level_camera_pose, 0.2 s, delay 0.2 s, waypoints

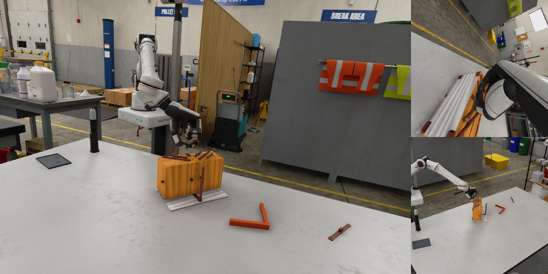R -35 333 896, 24 88 -41, 86 0 51, 0, tips 25 55 154, 27 77 156, 9 62 101, -14 57 90, -30 56 81. Base. Camera 503, 3 30 95, 100 -10 0
R491583474524588459586500551000t500500500i500500500m500500500r500500500l500500500 B500500500

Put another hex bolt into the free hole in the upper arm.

R492583474525588459586500551000t500501500i500499500m500500501r500500501l501500501 B500499500
